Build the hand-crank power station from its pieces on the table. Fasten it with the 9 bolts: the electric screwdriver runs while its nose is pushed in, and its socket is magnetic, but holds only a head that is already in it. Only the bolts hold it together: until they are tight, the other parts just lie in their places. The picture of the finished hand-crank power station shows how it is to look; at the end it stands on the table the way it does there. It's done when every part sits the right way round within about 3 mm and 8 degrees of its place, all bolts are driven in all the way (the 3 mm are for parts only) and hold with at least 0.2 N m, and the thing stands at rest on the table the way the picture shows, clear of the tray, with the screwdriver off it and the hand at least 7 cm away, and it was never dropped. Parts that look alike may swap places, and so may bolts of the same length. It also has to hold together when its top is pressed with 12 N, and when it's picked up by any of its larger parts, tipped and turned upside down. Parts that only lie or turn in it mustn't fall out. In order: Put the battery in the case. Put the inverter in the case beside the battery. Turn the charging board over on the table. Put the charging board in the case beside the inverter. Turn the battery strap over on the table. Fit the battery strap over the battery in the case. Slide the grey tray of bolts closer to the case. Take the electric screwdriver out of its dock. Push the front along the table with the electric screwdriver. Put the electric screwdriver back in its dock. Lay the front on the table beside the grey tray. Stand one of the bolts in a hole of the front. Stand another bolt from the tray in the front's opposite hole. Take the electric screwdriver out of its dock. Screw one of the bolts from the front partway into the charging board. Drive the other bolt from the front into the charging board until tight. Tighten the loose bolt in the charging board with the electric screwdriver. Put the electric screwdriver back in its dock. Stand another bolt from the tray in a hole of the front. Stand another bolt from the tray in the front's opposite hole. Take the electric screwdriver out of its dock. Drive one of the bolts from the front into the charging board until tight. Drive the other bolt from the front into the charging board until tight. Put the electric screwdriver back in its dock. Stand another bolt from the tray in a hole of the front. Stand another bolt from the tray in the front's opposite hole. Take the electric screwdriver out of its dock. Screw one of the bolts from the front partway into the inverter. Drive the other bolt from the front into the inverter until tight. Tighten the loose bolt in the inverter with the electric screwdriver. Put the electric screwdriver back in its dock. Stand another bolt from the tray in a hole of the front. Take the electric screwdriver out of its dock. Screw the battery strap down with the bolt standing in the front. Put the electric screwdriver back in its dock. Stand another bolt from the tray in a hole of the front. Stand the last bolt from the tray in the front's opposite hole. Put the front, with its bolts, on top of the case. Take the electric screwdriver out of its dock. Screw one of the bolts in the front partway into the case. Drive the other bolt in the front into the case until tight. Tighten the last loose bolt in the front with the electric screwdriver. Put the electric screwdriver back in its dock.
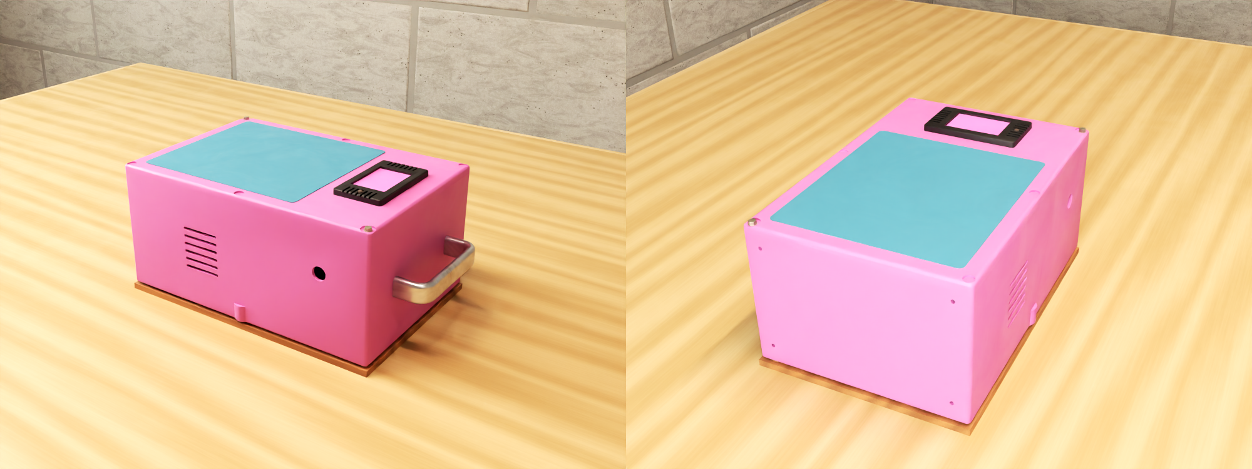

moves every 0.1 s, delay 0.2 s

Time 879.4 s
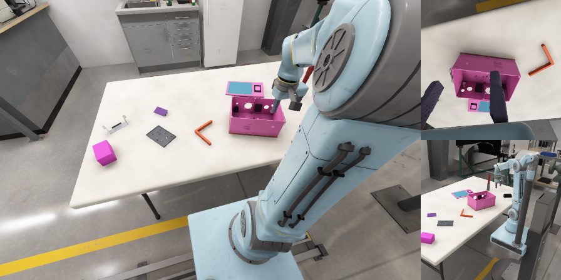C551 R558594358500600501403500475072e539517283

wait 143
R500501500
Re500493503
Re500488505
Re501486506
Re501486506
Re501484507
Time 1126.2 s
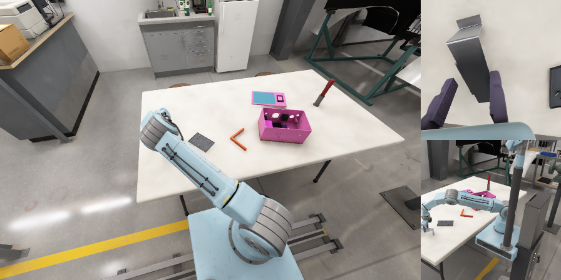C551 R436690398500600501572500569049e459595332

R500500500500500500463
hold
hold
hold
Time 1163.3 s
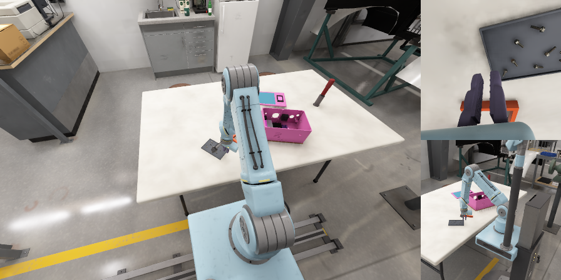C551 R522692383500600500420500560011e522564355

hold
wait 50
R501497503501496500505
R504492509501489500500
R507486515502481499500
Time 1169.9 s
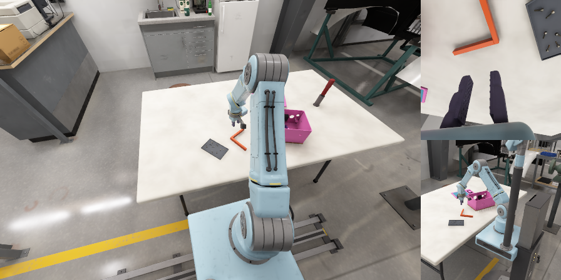C551 R536664413508599513426515434029e539555350

R511477526500468493500
R512477525500468493503
R512477524499468493500
R513477525499468492504
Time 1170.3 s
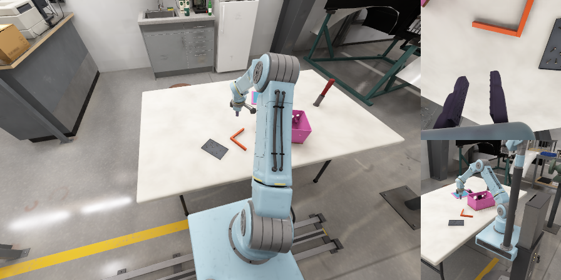C551 R541654424511598517468520407035e545556350

R513477526499468492500
R512478526499468492503
R512479526499468491500
R511478527498468490504
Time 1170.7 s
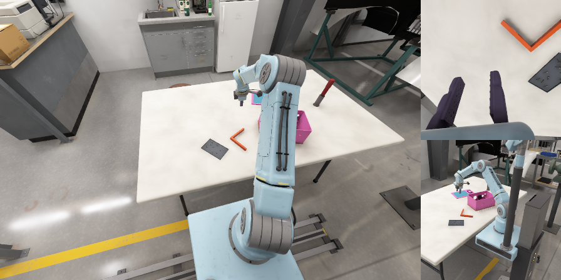C551 R547644435514597521517519403040e550558352

R511478526498468490500
R511477525498469490503
R510478523498470490500
R508480521498474491500
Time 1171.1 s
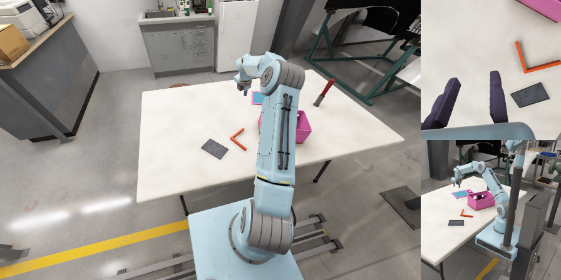C551 R552634446517595526561510422046e552564355

R508485516498480493500
R505491509499487496500
R502497504499494498500
R501499501500499499505
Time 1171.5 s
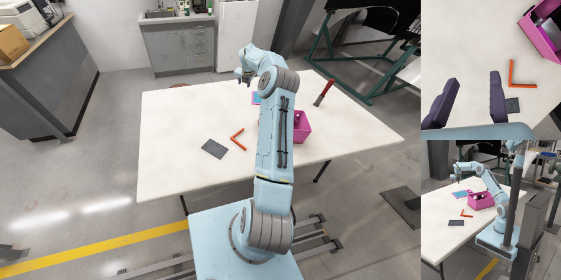C551 R555627453518594529583500445046e552568358

hold
hold
R500500500500500500497
hold
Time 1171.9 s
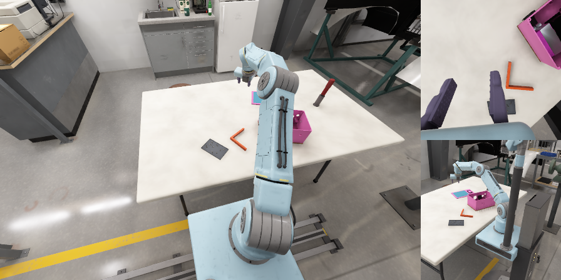C551 R555627453519594529583500445052e552569358

hold
hold
hold
hold
